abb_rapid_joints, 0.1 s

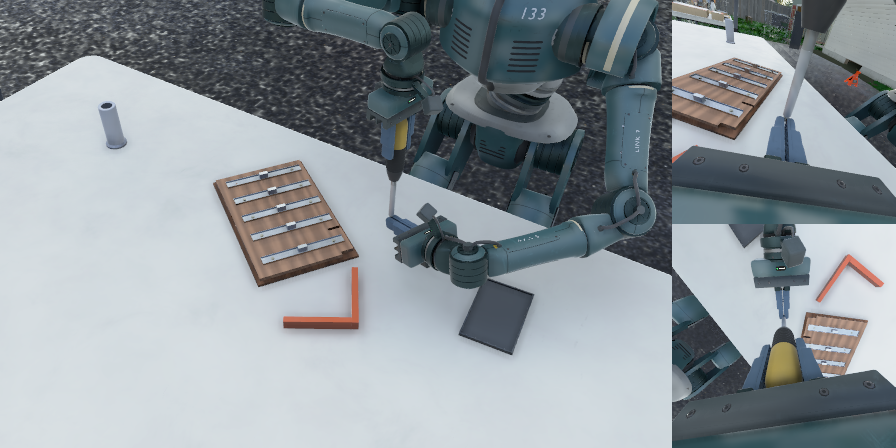R joints 101 23 -85 99 -78 98 2, 419 -45 1000, -1 0 -100, 97 -25 -1, 33. L joints 47 23 -60 74 -56 73 -88, 423 -34 827, -40 -87 -28, -91 41 0, 2. Torso joints 331. Base. Camera 1266 363 1692, -62 -39 -68, -54 84 1
T_ROB_R: MoveAbsJ [101.3,22.8,-84.9,99.4,-78.2,97.5,1.9], vmax, fine, tool0;
T_ROB_R: g_MoveTo 32.6;
T_ROB_L: MoveAbsJ [46.8,22.7,-59.9,73.6,-56.1,73.4,-88.1], vmax, fine, tool0;
T_ROB_L: g_MoveTo 1.9;
Set_torso [331.1];
Set_base [0.0,0.0,0.0];

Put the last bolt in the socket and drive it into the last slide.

T_ROB_R: MoveAbsJ [100.5,22.6,-83.6,99.3,-78.8,98.8,-25.5], vmax, fine, tool0;
T_ROB_R: g_MoveTo 0.3;
T_ROB_L: MoveAbsJ [46.9,22.9,-59.8,74.0,-55.8,73.4,-87.8], vmax, fine, tool0;
T_ROB_L: g_MoveTo 0.4;
Set_torso [328.8];
Set_base [0.0,-0.2,0.0];
